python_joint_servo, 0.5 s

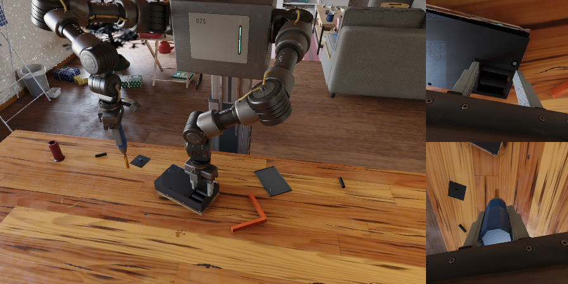R joints 111 36 -125 119 -62 4 -121, 460 -270 261, 0 1 -100, 94 34 0, 34. L joints 78 -1 -116 86 -64 -10 160, 448 19 70, -1 0 -100, 28 96 0, 58. Torso joints 827. Base. Camera 1169 275 892, -75 -22 -62, -27 96 -2
right.servo_j([1.941, 0.633, -2.188, 2.078, -1.082, 0.077, -2.116])
right.gripper.move(0.034)
left.servo_j([1.364, -0.015, -2.016, 1.493, -1.115, -0.169, 2.797])
left.gripper.move(0.058)
torso.move(0.827)
base.move(0.000, 0.000, 0.000)

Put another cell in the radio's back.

right.servo_j([1.944, 0.633, -2.187, 2.081, -1.083, 0.078, -2.114])
right.gripper.move(0.000)
left.servo_j([1.390, -0.007, -1.995, 1.531, -1.142, -0.160, 2.824])
